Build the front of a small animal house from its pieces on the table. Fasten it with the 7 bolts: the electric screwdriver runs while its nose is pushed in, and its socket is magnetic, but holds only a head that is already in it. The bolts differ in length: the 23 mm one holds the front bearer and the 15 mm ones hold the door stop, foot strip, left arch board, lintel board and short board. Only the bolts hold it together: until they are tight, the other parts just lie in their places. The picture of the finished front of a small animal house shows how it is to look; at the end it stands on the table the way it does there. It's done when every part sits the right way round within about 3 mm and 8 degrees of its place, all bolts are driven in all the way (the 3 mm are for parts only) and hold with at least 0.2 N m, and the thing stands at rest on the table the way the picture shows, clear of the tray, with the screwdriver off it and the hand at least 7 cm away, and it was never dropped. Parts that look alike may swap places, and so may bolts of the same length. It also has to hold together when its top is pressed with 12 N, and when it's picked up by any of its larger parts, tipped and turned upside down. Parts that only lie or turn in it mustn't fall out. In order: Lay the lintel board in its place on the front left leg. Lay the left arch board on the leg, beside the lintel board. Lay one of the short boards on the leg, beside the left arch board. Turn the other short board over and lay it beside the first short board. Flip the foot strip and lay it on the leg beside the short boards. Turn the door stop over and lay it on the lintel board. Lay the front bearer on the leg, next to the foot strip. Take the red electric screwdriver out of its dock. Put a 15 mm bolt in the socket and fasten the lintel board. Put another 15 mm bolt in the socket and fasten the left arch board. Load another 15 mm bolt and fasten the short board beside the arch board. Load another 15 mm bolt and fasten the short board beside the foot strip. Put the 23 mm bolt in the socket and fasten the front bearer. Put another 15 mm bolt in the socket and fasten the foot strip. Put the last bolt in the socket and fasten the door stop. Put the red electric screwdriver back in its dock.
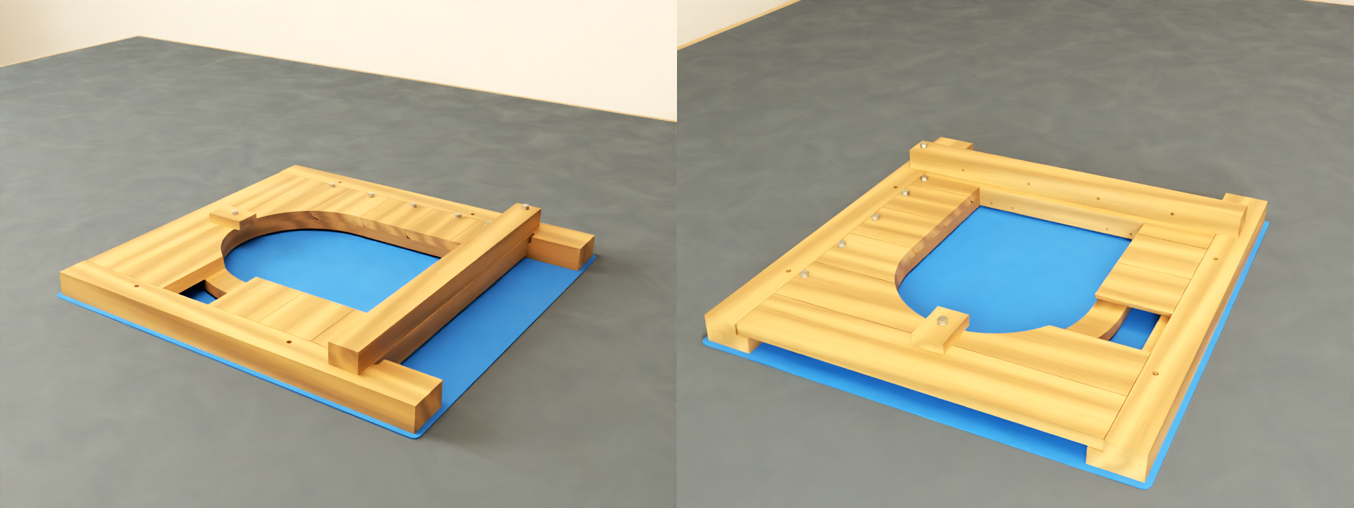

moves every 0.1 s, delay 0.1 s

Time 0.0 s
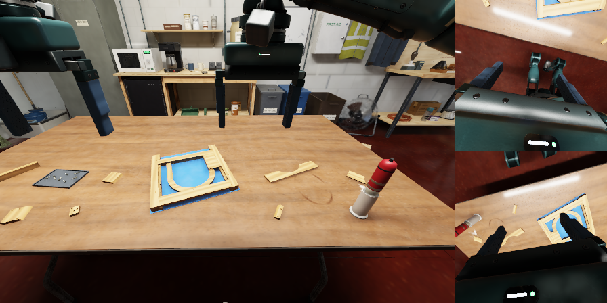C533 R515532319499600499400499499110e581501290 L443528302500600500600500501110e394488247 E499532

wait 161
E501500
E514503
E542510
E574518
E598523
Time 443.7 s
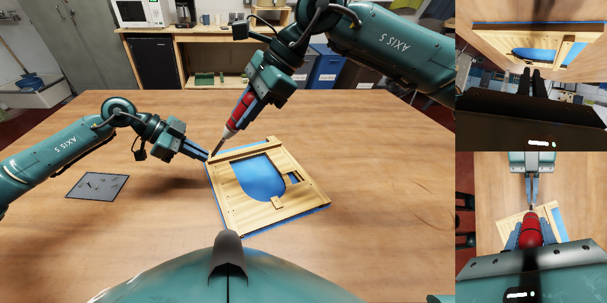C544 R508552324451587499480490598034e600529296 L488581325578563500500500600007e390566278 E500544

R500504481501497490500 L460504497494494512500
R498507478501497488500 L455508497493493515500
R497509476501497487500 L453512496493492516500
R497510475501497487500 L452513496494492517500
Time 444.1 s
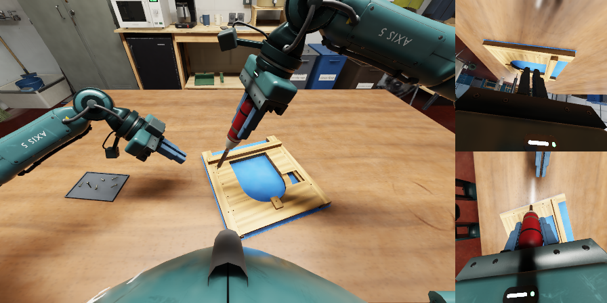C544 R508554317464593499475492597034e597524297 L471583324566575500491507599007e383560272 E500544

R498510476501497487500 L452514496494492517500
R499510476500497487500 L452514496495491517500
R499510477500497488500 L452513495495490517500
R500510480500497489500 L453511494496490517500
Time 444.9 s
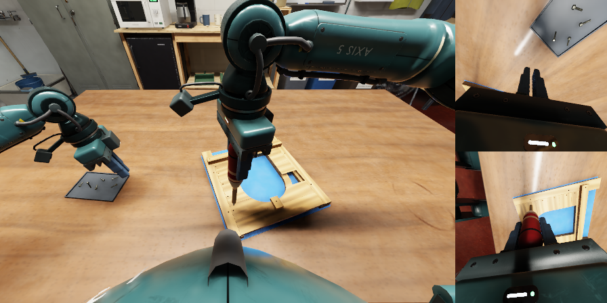C544 R507564299498600498466501594034e583518301 L429594320521598501459508591007e374551259 E500544

R500502500500500500500 L463512497499492513500
L474512498500494510500
R500499500 L484510498500496507500
L493508499
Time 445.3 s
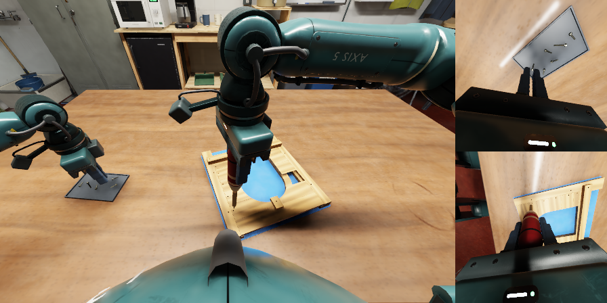C544 R507565298498600498466501594034e583518301 L413599318502600501447501585007e372549255 E500544

L498506500
hold
hold
hold
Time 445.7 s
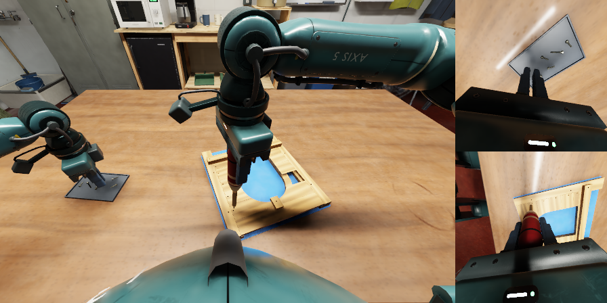C544 R507565298498600498466501594034e583518301 L411602318499600501445499584007e372549254 E500544

hold
hold
hold
hold
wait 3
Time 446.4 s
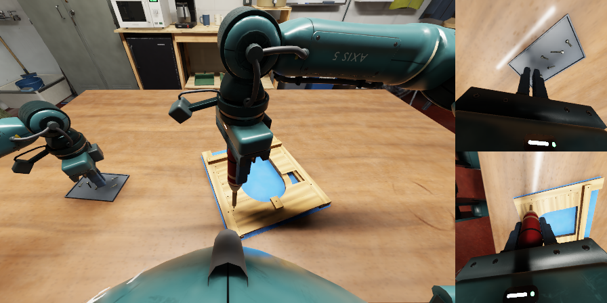C544 R507565298498600498466501594034e583518301 L411602318499600501445499584007e372549254 E500544

hold
hold
hold
hold
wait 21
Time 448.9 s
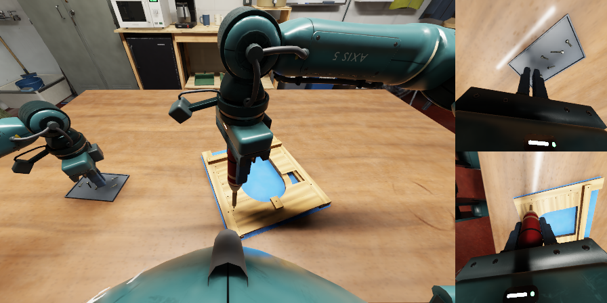C544 R507565298498600498466501594034e583518301 L411602318499600501445499584007e372549254 E500544

hold
hold
hold
hold
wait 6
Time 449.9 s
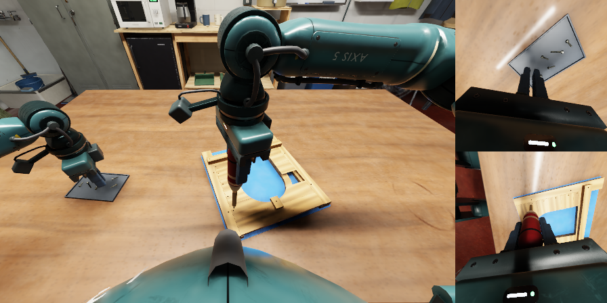C544 R507565298498600498466501594034e583518301 L411602318499600501445499584007e372549254 E500544

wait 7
R500500500
R500501500
R500503501
R500505502
R500507502
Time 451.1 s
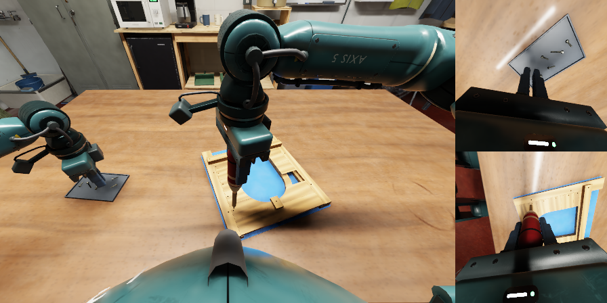C544 R507566299498600499466501594034e583519302 L411602318499600501445499584007e372549254 E500544

R499507501
R499506501
R500504501
R500503500
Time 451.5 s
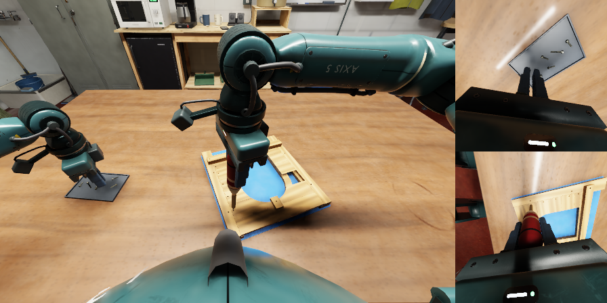C544 R507569299498600498466501594034e582520302 L411602318499600501445499584007e372549254 E500544

R500502500
R500501500
R500501500
hold
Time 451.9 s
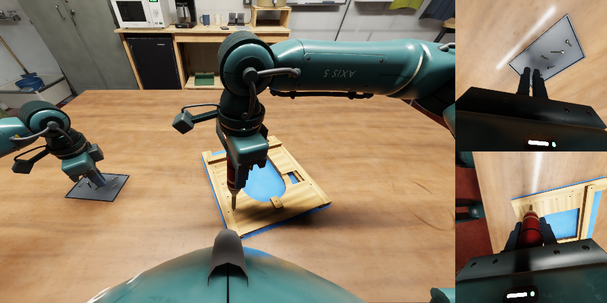C544 R507571299498600498466501594034e583521302 L411602318499600501445499584007e372549254 E500544

hold
hold
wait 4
Re498516504
hold
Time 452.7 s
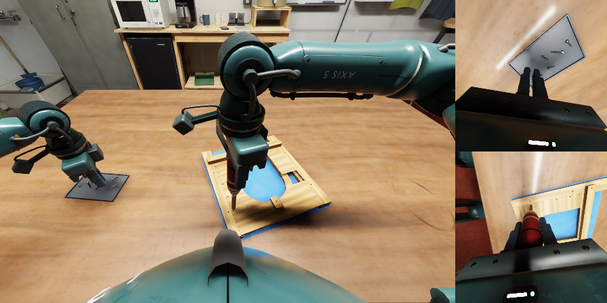C544 R507571299498600499466501594034e583521302 L411602318499600501445499584007e372549254 E500544

hold
R500501499
R500503500
R500505500
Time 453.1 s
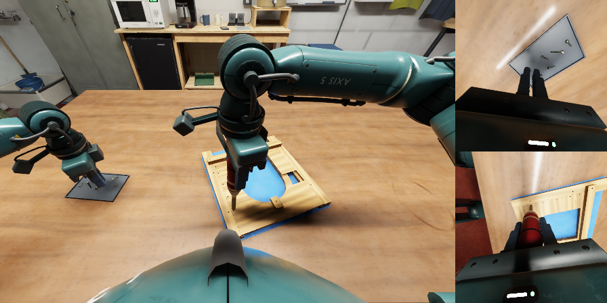C544 R507572299498600499466501594034e582526303 L411602318499600501445499584007e372549254 E500544

R500506500
R500506500
R500506500
hold
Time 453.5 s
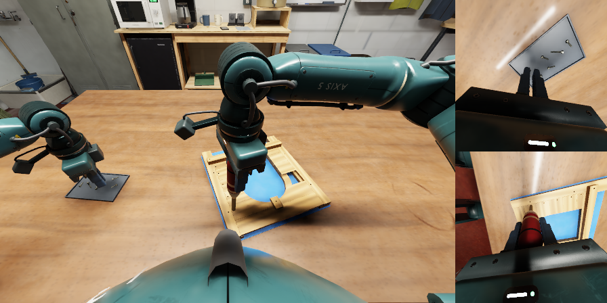C544 R507573299498600498466501594034e582527304 L411602318499600501445499584007e372549254 E500544

R500504500
hold
R500505500
hold
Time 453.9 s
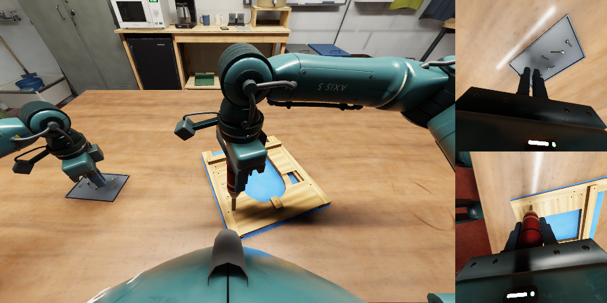C544 R507574299498600498466501594034e582527304 L411602318499600501445499584007e372549254 E500544

hold
R500505500
hold
hold
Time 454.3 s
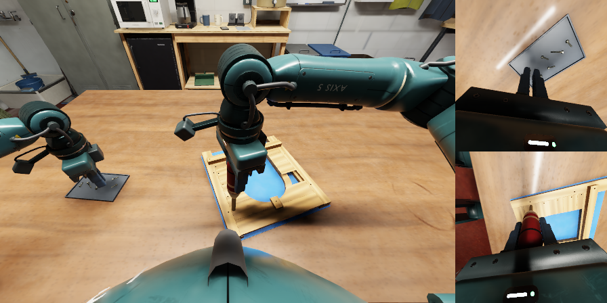C544 R507574299498600499466501594034e582527304 L411602318499600501445499584007e372549254 E500544

hold
R500505500
hold
hold
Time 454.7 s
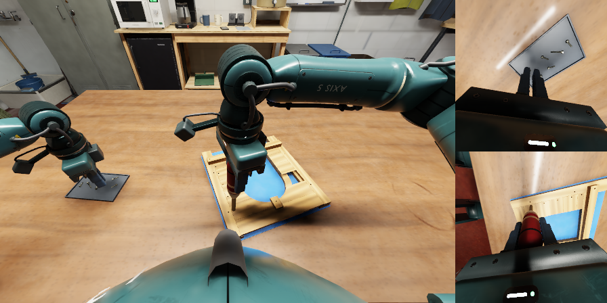C544 R507574299498600499466501594034e582527304 L411602318499600501445499584007e372549254 E500544

R500505500
hold
R500505500
hold
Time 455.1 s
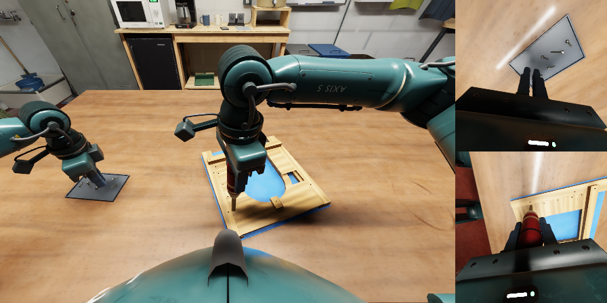C544 R507574299498600499466501594034e582527304 L411602318499600501445499584007e372549254 E500544

R500506500
hold
R500505500
hold
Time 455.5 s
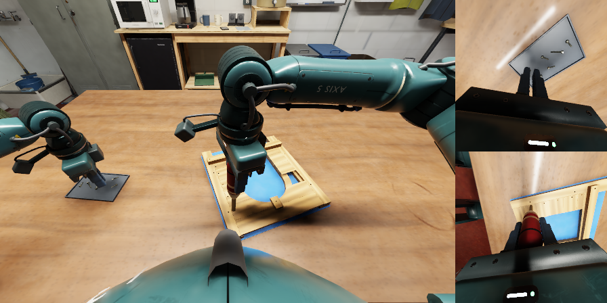C544 R507574299498600499466501594034e582527304 L411602318499600501445499584007e372549255 E500544

hold
R500505500
hold
R500505500
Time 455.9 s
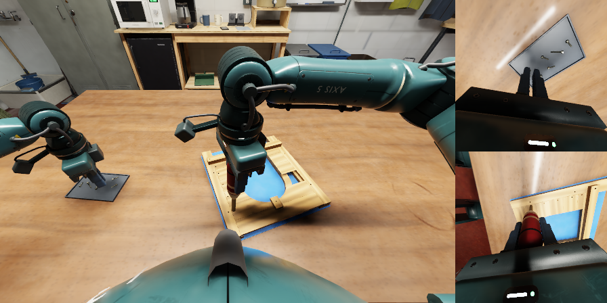C544 R507574299498600499466501594034e582527304 L411602318499600501445499584007e372549254 E500544

hold
R500506500
hold
hold
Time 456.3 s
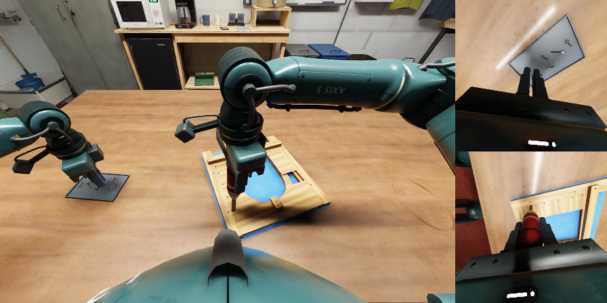C544 R507575299498600499466501594034e582528304 L411602318499600501445499584007e372549255 E500544

R500505500
hold
hold
R500505500
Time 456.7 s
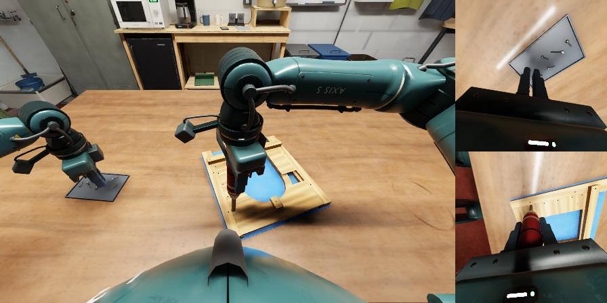C544 R507575299498600499466501594034e582528304 L411602318499600501445499584007e372549254 E500544

hold
R500505500
R500506500500500500500
hold
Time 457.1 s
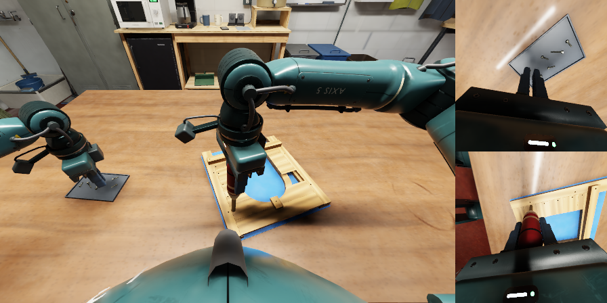C544 R507575299498600499466501594034e582528304 L411602318499600501445499584007e372549254 E500544

hold
R500505501
hold
hold
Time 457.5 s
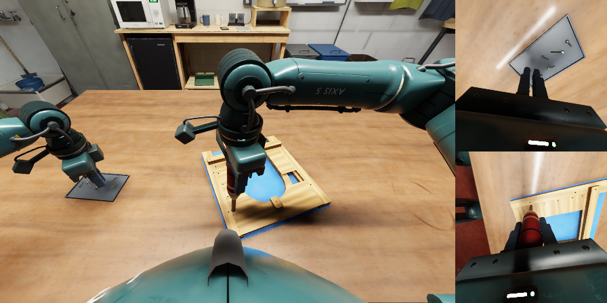C544 R507575299499600499465501594034e582528304 L411602318499600501445499584007e372549255 E500544

hold
R500506500
hold
hold
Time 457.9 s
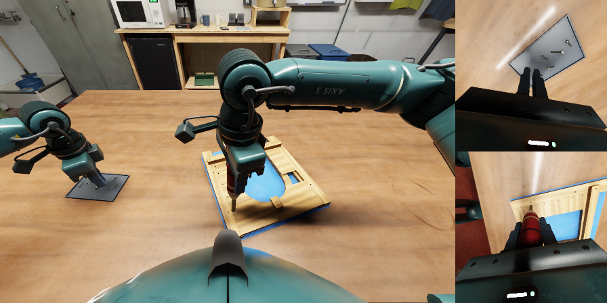C544 R507575299499600499466501594034e582528304 L411602318499600501445499584007e372549255 E500544

hold
hold
hold
Re495537504
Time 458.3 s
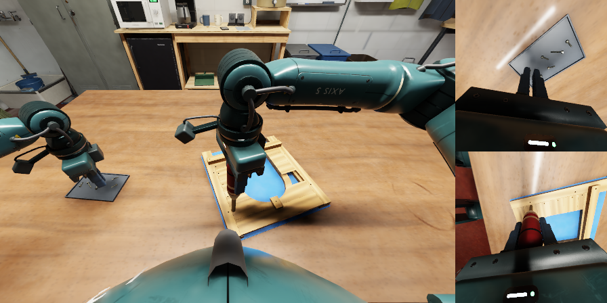C544 R507575299499600499466501594034e582528304 L411602318499600501445499584007e372549255 E500544

Le500498501
Re499516501
hold
hold
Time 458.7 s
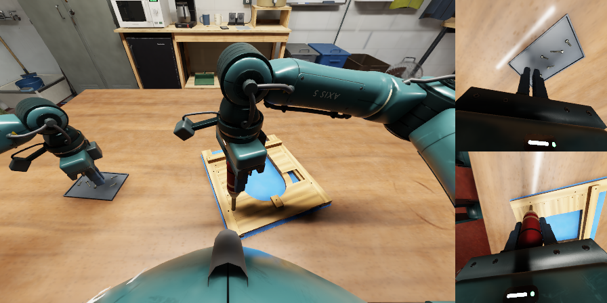C544 R507572300498600499466501594034e581533305 L411600318499600501445499584007e372547255 E500544

L500499501
hold
hold
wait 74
R500505500 L501503501
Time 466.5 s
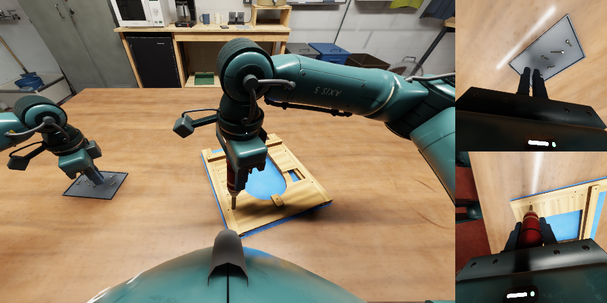C544 R507572299499600499466501594034e581534305 L411599318499600501445499584007e372548255 E500544

R500504500 L502506502500501500500
R500502501 L504509504499502500500
R500499501 L506512505499502500500
R500495500 L505513504
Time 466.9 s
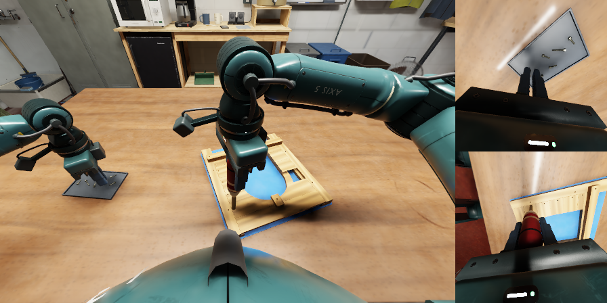C544 R507572299499600498466501594034e581533305 L413602319499600500447500585007e372549256 E500544

R500491500 L503512503500501500500
R500483503501500501500 L501509501
R500478506500501503500 L500506500
R501478512500502507500 L500504500
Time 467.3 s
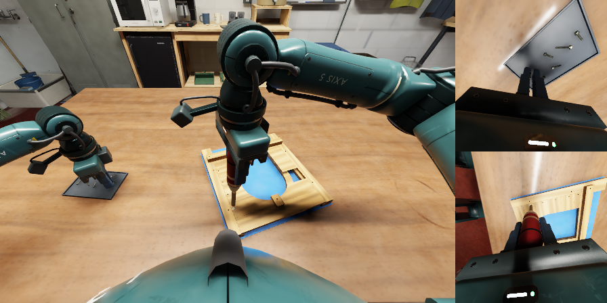C544 R507566300497600499466500594034e580531305 L414606320499600500448500585007e373551258 E500544

R501480518500502511500 L501503500501500500503
R501483523499503514500 L501501500501500500503
R500485528499504516500 L500501500500500500497
R501486530500504517500
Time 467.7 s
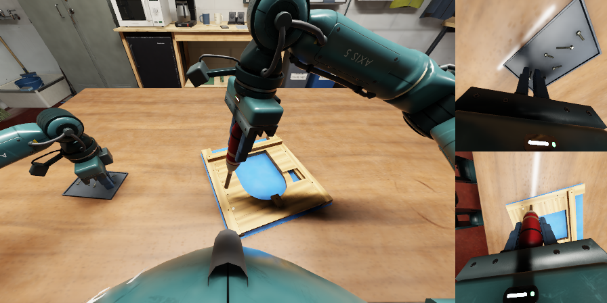C544 R507558309480598498471495596034e587531303 L414607320499600501448499586006e373551257 E500544

R501487530500504517500
R501488527499503515500 L501501501
R501488524499503513500 L502501502
R501491517499502510500
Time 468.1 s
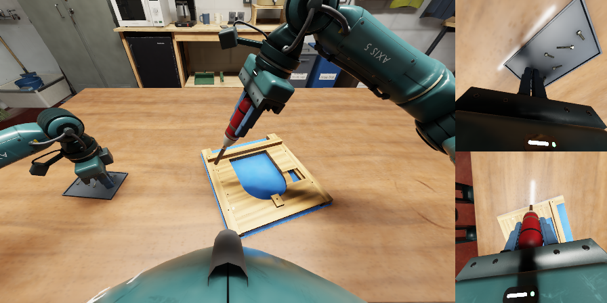C544 R508553321457590499478490597034e594537300 L414607320499600500448499585004e373551258 E500544

R501494510499501507500 L501501501500500500495
R500497505
hold
hold
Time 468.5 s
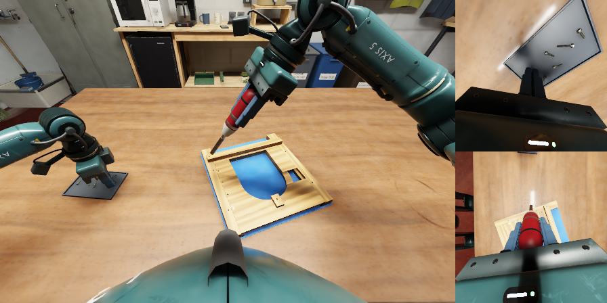C544 R508551325449586499480490597034e596539299 L414607321499600500448499586002e374551258 E500544

hold
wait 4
Re497507501 Le503515499
hold
hold
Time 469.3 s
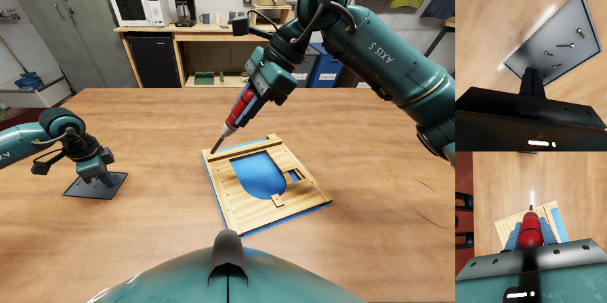C544 R508551325449586499480489597034e595540299 L415607321499600500448499586001e374554258 E500544

L500501500
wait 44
L500500500
L500497500
L501491500
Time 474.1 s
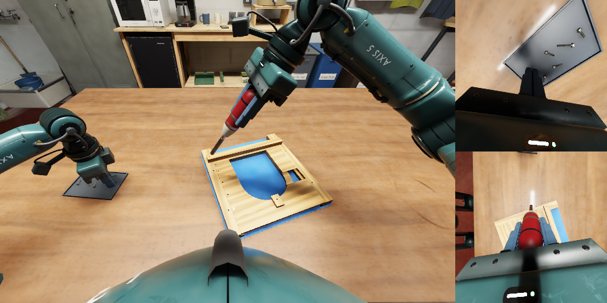C544 R508551325449586499480489597034e595541299 L415607321499600500448499585001e374555258 E500544

L503483500500501499500
L508478500500502497500
L517478501500504493500
L527481502501506490500
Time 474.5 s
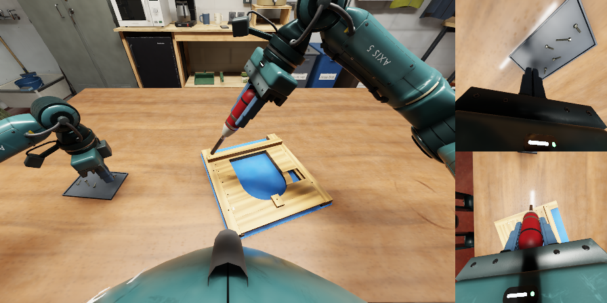C544 R508551325449586499480489597034e595541299 L417600321503600500450501587001e375554259 E500544

L537485502501508486500
L544487502501510484500
L547489503502510483500
L547489503503510482500
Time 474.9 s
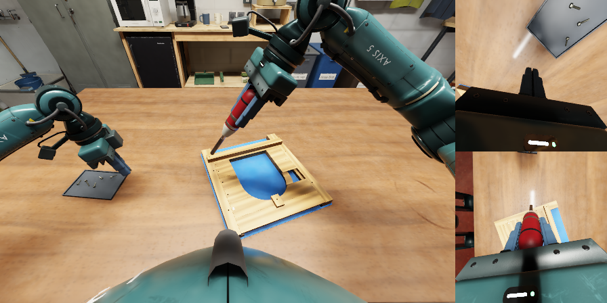C544 R508551325449586499480489597034e595541299 L434593322523597500463509592001e377556263 E500544

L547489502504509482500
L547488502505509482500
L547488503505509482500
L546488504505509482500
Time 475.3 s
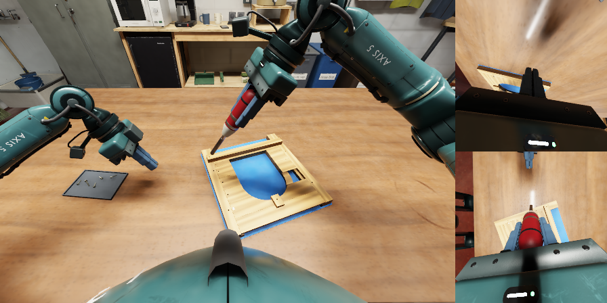C544 R508551325449586499480489597034e595541299 L455588323548587501479511597001e381560268 E500544

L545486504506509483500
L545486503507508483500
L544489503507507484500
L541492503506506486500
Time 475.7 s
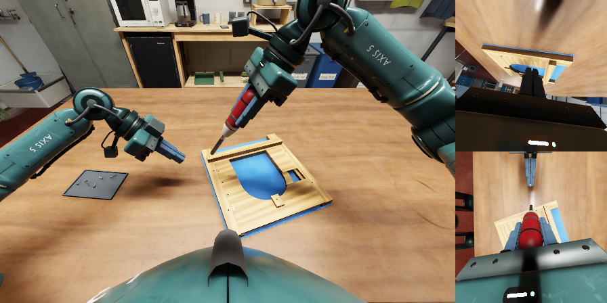C544 R508551325449586499480489597034e595541299 L475583324569572500495505600002e387567273 E500544

L533496502504504489500
L523501501503502493500
L513503501
L507503500501500499500
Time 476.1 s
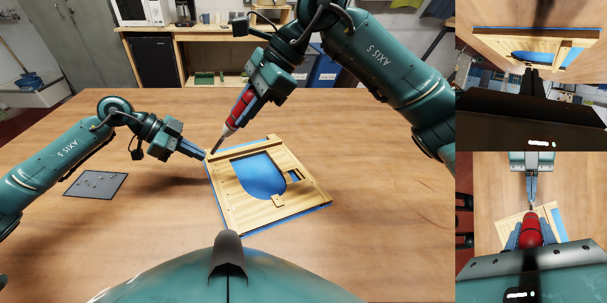C544 R508551325449586499480489597034e595541299 L488581325579562500501500600002e393573277 E500544

hold
hold
hold
hold
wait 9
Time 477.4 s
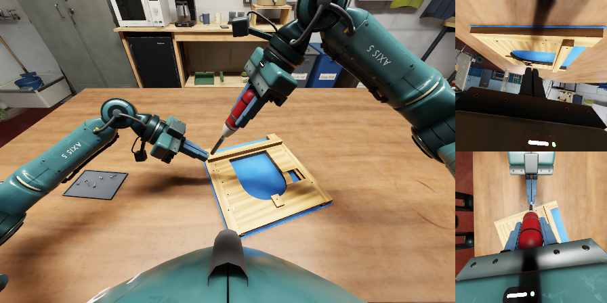C544 R508551325449586499480489597034e595541299 L489582325579562500500499600001e394574277 E500544

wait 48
L502500500
L504500500
L505499499
L505498499
L504498500
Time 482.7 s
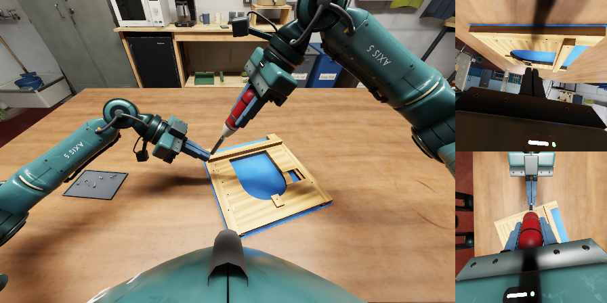C544 R508551325449586499480489597034e595541299 L490582325579562500500499600001e395574278 E500544

L503498500
L502497500
L502495500
L503494500
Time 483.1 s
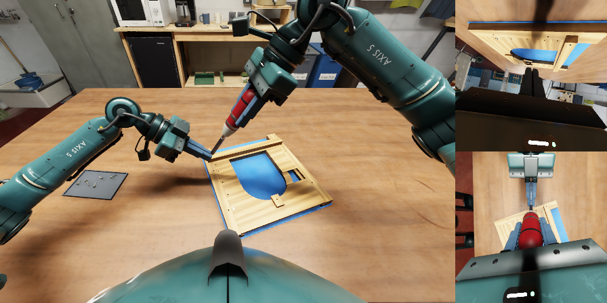C544 R508551325450586499480489597034e595541299 L492581325579562500500499600001e396574279 E500544

L504494500
L503495500
R498502499500500501500 L502495500
R498503499
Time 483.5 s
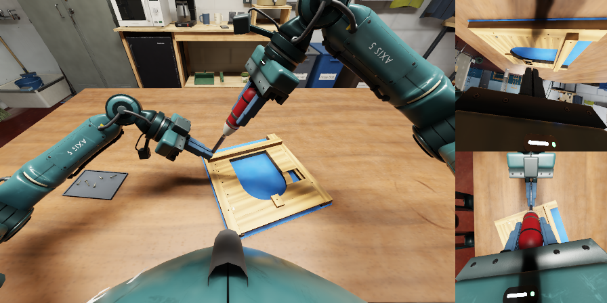C544 R508550325450586499480489597034e595541299 L492580325578563500500499600001e396573280 E500544

hold
L501498500
L500500500
L500501500
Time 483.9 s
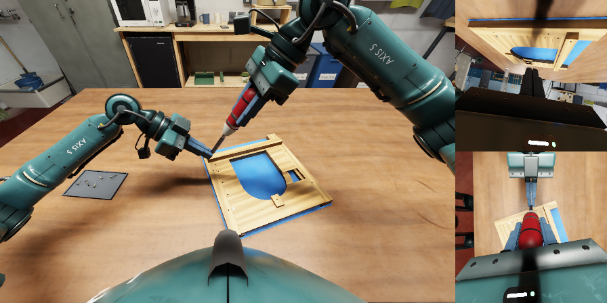C544 R508550325449586500480489597034e595541299 L492580325578562500500499600001e396573280 E500544

L500501500
hold
hold
L500499500
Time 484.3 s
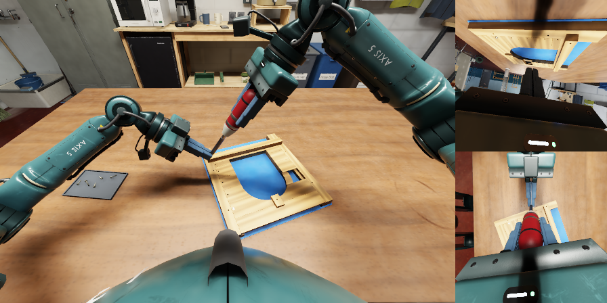C544 R508551325449586500480489597034e595541299 L492581325579562500500499600001e396574279 E500544

hold
hold
hold
hold
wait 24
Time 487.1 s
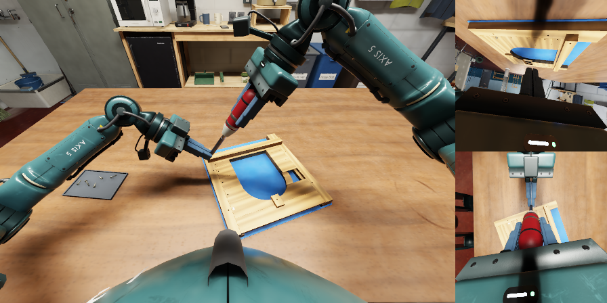C544 R508551325449586500480489597034e595541299 L492581325579562500500499600001e396574279 E500544

hold
hold
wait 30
L501500500500500499514
L501500500500500499506
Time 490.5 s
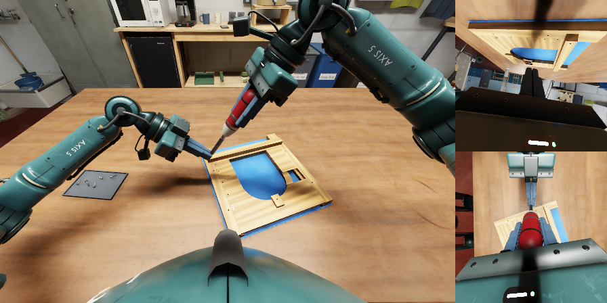C544 R508551325449586500480489597034e595541299 L492581325579562500500499600002e396574279 E500544

hold
L500499499500500500500
R500499500 L499498499500500500505
R501498500 L497497500
